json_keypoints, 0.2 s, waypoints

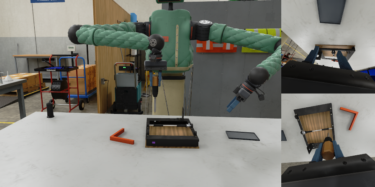R 709 -82 274, 2 0 -100, 14 -99 0, 30. L 702 300 154, -14 -55 -82, 96 -26 1, 60. Camera 1870 -38 475, -97 -10 -21, -10 99 0
{"right": {"points": [706.8, -82.3, 394.2, 705.9, -57.2, 274.1, 713.0, -107.2, 274.3]}, "left": {"points": [719.0, 365.9, 253.0, 740.1, 289.5, 154.5, 663.3, 310.5, 154.0]}}

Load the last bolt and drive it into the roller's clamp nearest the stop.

{"right": {"points": [707.1, -99.2, 373.4, 708.2, -79.0, 253.4, 711.1, -119.7, 253.5]}, "left": {"points": [719.3, 366.1, 252.6, 740.3, 289.6, 154.1, 663.5, 310.6, 153.6]}}
